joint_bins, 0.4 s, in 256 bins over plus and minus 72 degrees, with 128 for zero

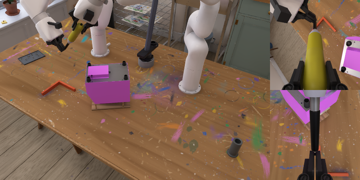R joints -32 -17 18 134 45 79 -121, 429 -259 259, 0 65 -76, 100 -1 0, 2. L joints 52 -5 -6 104 14 51 -99, 428 -101 415, 20 -50 -84, -60 62 -51, 34. Camera 1132 648 928, -63 -41 -66, -55 84 1

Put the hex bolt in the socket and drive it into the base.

128 126 130 128 125 127 131 1 126 134 128 117 129 141 155 0
